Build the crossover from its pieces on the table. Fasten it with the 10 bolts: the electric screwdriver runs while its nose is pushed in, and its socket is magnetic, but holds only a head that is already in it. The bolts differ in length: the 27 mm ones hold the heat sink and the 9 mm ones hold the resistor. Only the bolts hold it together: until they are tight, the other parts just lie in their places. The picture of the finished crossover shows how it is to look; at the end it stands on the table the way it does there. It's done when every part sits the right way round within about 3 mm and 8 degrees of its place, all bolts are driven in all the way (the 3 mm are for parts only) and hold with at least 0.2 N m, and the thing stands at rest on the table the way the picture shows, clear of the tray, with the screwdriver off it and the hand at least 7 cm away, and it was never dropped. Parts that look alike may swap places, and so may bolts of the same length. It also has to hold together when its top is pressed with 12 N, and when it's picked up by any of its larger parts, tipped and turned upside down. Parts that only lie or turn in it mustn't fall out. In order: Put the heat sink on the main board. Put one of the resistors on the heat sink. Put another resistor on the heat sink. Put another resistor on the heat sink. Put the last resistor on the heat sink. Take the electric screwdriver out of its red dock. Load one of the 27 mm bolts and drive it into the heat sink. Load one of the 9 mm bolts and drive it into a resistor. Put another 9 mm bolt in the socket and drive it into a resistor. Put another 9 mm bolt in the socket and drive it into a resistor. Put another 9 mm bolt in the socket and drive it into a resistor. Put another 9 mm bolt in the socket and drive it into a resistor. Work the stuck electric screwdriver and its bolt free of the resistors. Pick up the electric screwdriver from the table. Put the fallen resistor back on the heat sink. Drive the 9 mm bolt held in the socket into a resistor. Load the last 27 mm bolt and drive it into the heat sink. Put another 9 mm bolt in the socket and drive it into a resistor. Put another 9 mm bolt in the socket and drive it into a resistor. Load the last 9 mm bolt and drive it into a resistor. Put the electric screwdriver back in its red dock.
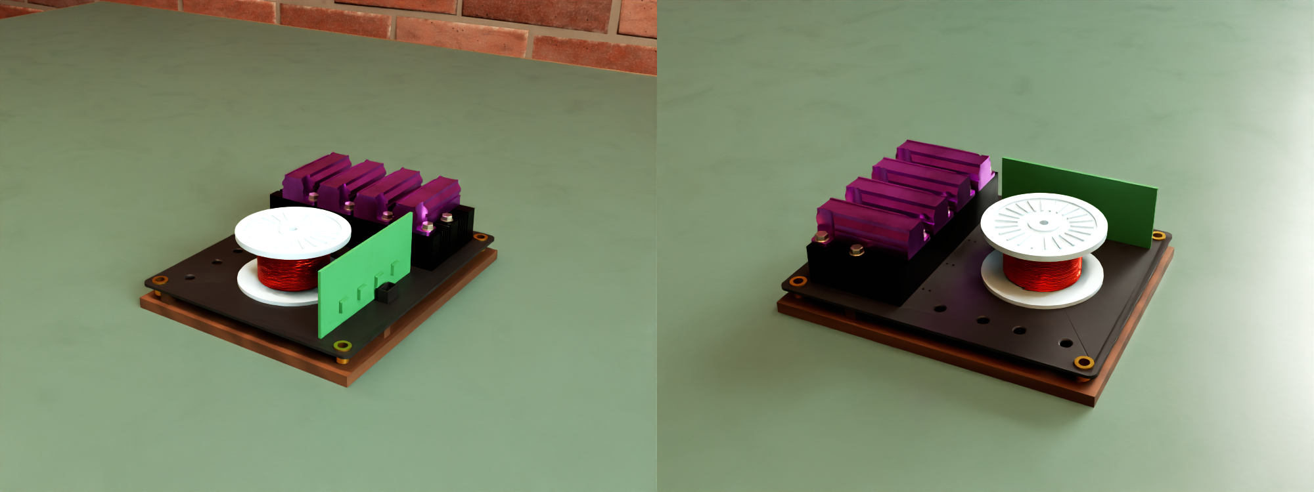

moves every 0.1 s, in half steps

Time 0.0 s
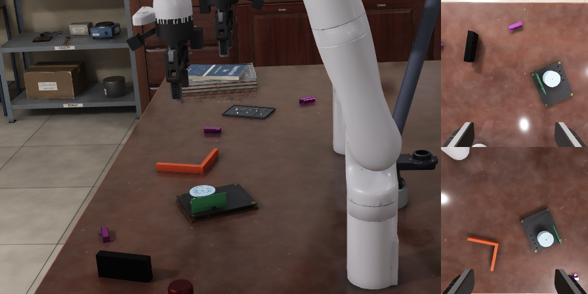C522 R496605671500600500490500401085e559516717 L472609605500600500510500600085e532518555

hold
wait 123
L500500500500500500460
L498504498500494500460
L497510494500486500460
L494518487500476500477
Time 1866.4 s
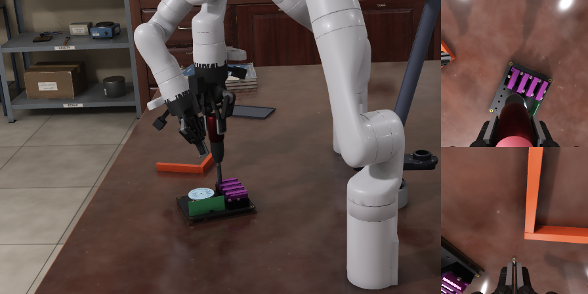C522 R477674686537590476526515595001e503545711 L487643647500600500563500423037e540527601

R484494405467438509500
R484494405467440509500
R484496405465440509500e471536482
R482496406465440511500
R482492406463442512500
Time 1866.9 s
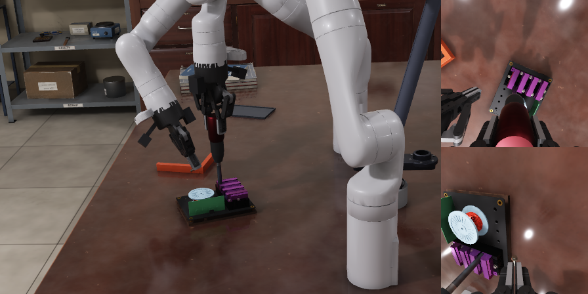C522 R472672661544585472470543585001e496554707 L487643647500600500563500423037e540527601

R485492403463442512500
R488498407463446512500
R495504414467452511500
R500510431475464510500
R508516446481474507500
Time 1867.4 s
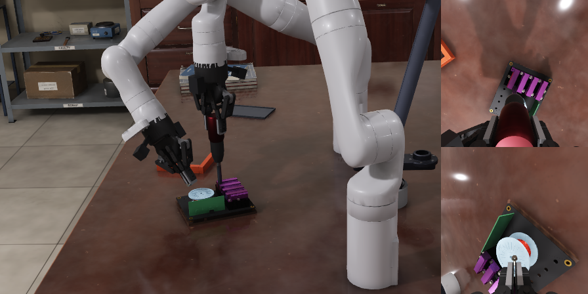C522 R471673640549581468435558550001e488565702 L487643647500600500563500423037e540527601

R511518464488486504500
R509520482
R507516493498500500500
R506512497
R502506500
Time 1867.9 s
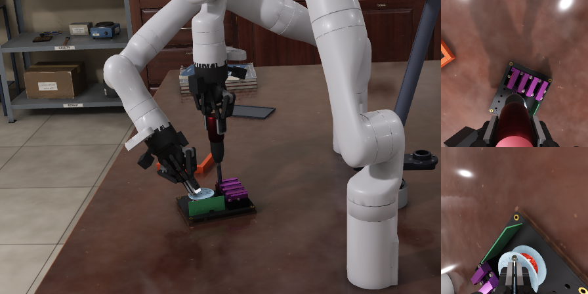C522 R472676636549581467433559545001e487568700 L487643647501600500563500423037e540527601

hold
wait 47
L502516498
L502512498
L502504498
L502496500
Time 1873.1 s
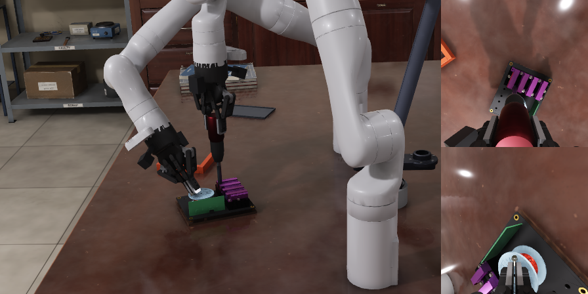C522 R472676636549581467433559545001e487568700 L487643647500600501563500423037e540527601

L502480500
L502466500
R500504500 L505448503502500500500
R498498500 L503448510505500503500
R497490507500498500500 L513462520507500507500
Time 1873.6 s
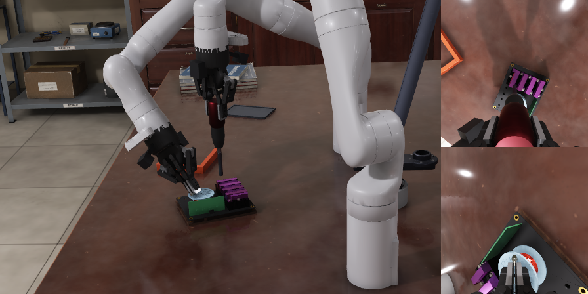C522 R472676636549581467433559545001e487568700 L488635648500600502563502423037e542525597

R492480515498496502500 L517472530511500508500
R492474529492494503500 L526484539516500510500
R499480545487488506500 L529494542518500513500
R507492560483482507500 L533500546519500515500
R516498566477478510500 L533500544519500515500
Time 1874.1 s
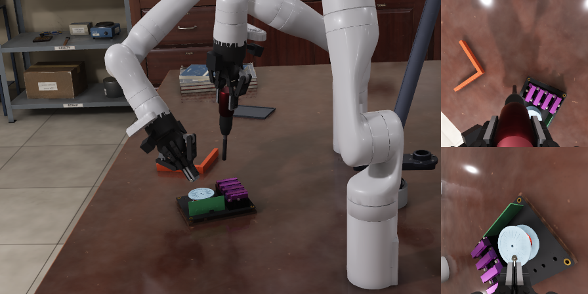C522 R472672647549580465426559531001e488564709 L495632659488598517562521425037e549521590

R523504571475476510500 L531498544520500513500
R523506573474476512500 L529500544520500513500
R524504575474476514500 L529500544519500515500
R526504577474474514500 L531500546519500515500
R528506575474474514500 L529500544518500513500
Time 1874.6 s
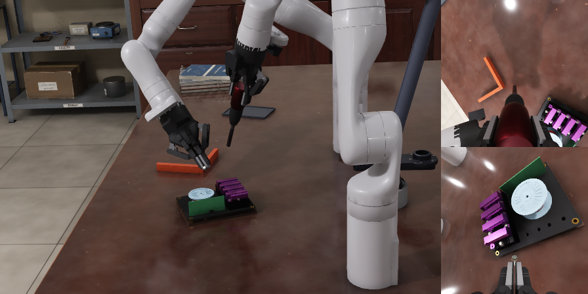C522 R479673666548576457415553498001e490561730 L503632670476591533559541430037e556519586

R528506575474476514500 L524504541516500512500
R528506577474476514500 L517508534513500508500
R526506579474476514500 L512516526509500505500
R524506579474476516500 L503518518505500503500
R526506579474476516500 L496518513
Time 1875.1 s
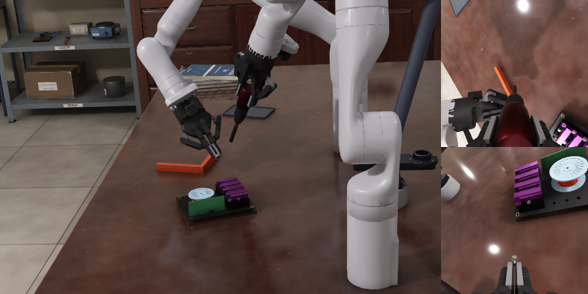C522 R486675686548572450412536468001e495562754 L506636678471587540556549434037e560520589

R525504571476478516500 L493512509
R522504561478482514500 L495510507
R517504548481484511500 L499506504
R513504534489490508500
R509500519495494505500 L500498500502500502500
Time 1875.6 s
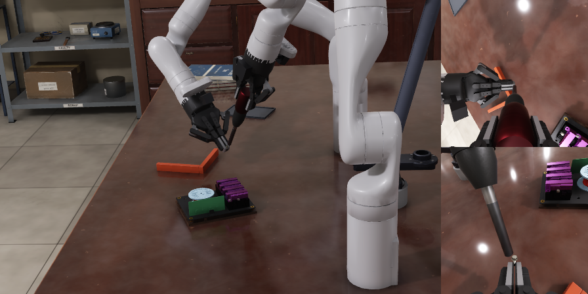C522 R491676699547568444415520452001e502566770 L505638679471587540556550434037e559521592

R503500508
R500498502
hold
hold
hold
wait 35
